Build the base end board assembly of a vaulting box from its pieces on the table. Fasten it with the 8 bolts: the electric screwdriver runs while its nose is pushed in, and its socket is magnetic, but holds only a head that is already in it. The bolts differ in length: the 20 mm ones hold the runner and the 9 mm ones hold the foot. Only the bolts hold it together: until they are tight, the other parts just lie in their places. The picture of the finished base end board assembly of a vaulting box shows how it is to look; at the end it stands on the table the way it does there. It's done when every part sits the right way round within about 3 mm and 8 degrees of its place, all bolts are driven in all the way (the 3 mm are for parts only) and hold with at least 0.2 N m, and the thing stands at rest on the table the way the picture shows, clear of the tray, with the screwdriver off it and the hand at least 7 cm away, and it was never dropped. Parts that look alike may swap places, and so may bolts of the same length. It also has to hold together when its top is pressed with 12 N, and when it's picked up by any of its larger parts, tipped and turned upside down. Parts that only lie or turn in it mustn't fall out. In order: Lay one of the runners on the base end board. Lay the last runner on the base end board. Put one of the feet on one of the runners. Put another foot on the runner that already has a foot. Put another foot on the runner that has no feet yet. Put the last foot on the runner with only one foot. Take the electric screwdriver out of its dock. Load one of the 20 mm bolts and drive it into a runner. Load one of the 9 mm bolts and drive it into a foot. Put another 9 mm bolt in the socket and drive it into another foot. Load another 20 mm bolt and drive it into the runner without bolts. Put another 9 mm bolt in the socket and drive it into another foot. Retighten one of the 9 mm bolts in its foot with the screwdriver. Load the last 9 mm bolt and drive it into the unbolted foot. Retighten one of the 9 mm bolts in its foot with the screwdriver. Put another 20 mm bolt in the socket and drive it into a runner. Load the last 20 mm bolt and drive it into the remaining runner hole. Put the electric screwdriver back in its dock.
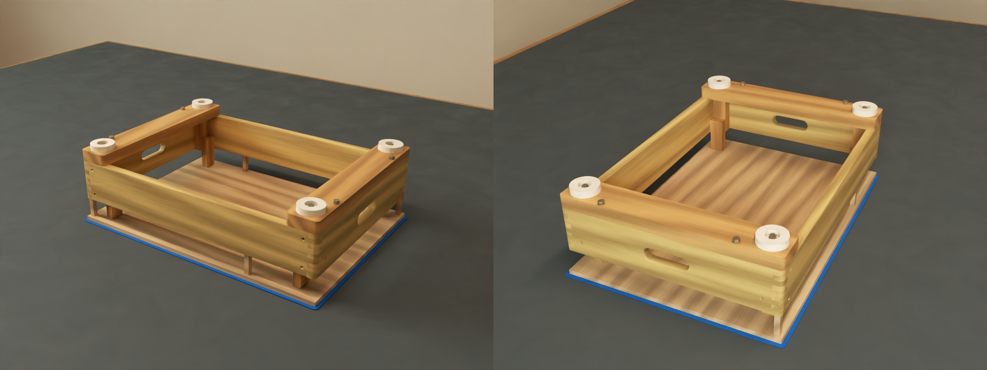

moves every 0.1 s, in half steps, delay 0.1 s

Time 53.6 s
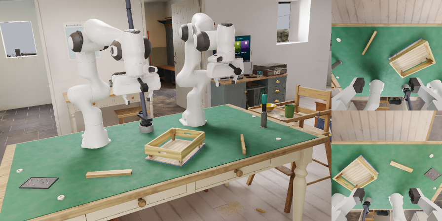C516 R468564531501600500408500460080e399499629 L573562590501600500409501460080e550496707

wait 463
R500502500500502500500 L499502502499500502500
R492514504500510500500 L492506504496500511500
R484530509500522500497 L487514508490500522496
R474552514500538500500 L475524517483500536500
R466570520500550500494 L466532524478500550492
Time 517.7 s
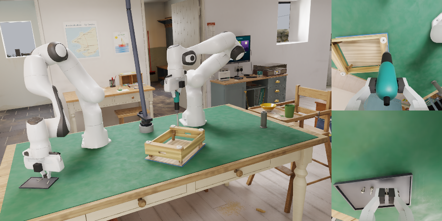C516 R347654547500600501595500470006e346513615 L512587651499600501557500582035e608522720

hold
hold
hold
hold
hold
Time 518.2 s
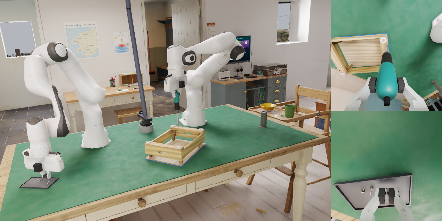C516 R347654547500600501595500470006e346513615 L512587651499600501557500582035e608522720

hold
hold
hold
hold
hold
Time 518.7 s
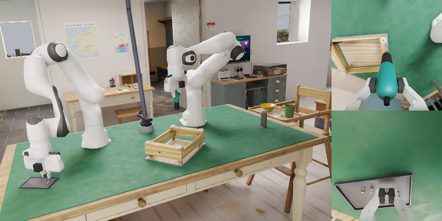C516 R347654547500600501595500470006e346513615 L512587651499600501557500582035e608522720

hold
hold
hold
hold
hold
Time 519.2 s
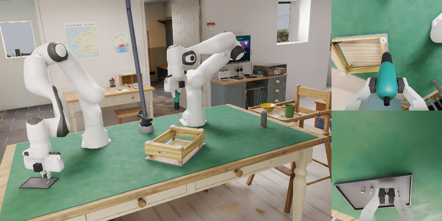C516 R347654547500600501595500470006e346513615 L512587651499600501557500582035e608522720

hold
hold
hold
hold
hold
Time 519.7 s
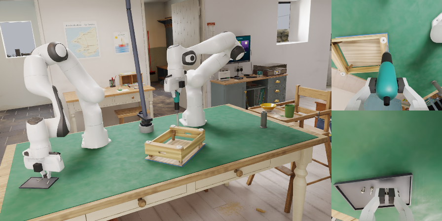C516 R347654547500600501595500470006e346513615 L512587651499600501557500582035e608522720

hold
hold
hold
hold
hold
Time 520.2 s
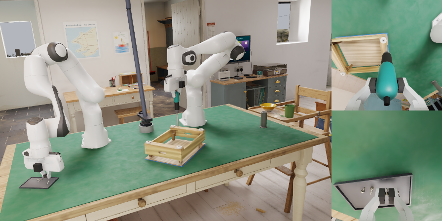C516 R347654547500600501595500470006e346513615 L512587651499600501557500582035e608522720

hold
hold
hold
hold
hold
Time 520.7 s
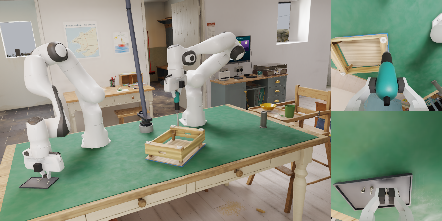C516 R347654547500600501595500470006e346513615 L512587651499600501557500582035e608522720

hold
hold
hold
hold
hold
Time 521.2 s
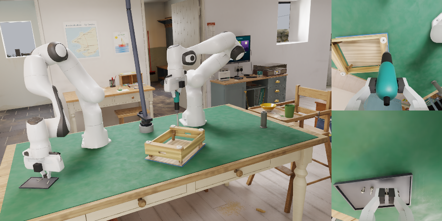C516 R347654547500600501595500470006e346513615 L512587651499600501557500582035e608522720

hold
hold
hold
hold
hold
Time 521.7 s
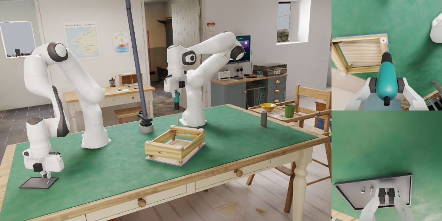C516 R347654547500600501595500470006e346513615 L512587651499600501557500582035e608522720

hold
hold
hold
hold
hold
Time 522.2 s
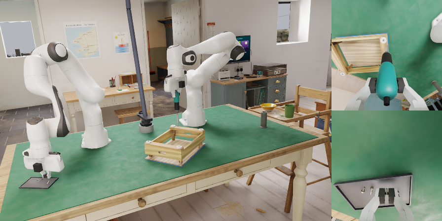C516 R347654547500600501595500470006e346513615 L512587651499600501557500582035e608522720

hold
hold
hold
hold
hold
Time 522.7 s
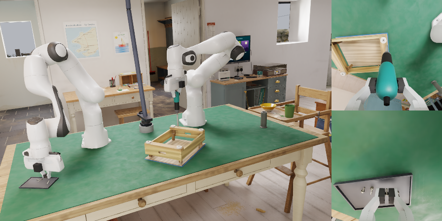C516 R347654547500600501595500470006e346513615 L512587651499600501557500582035e608522720

hold
hold
hold
hold
hold
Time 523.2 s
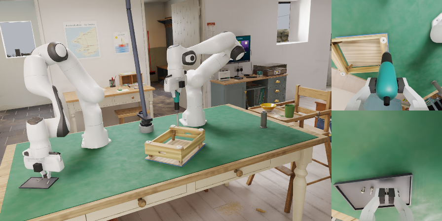C516 R347654547500600501595500470006e346513615 L512587651499600501557500582035e608522720

hold
hold
R497500497500510500500
R493498489500528500500
R488498481502550501500
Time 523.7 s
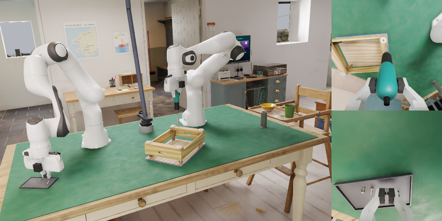C516 R346654547500600501594500465006e346513615 L512587651499600501557500582035e608522720

R486498474502566501500
R485498471499572502500
R484498473499570502500
R486504478499558502500
R489512488500536500500
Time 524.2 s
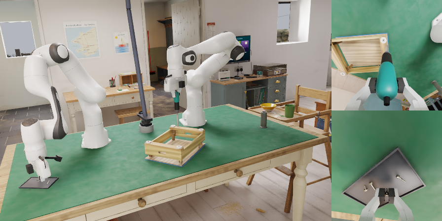C516 R342654540500600501557501418006e349514611 L512587651499600501557500582035e608522720

R496514494500516500500
R494510498
R500506500
R500504500
hold
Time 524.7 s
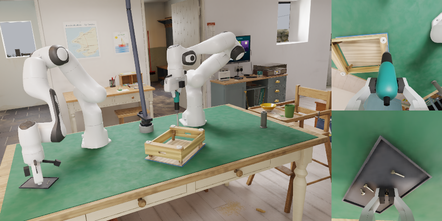C516 R341656539500600501547501412006e348516609 L512587651499600501557500582035e609522720

R498502499
R498502499500502500515
R500502500500502500508
hold
hold
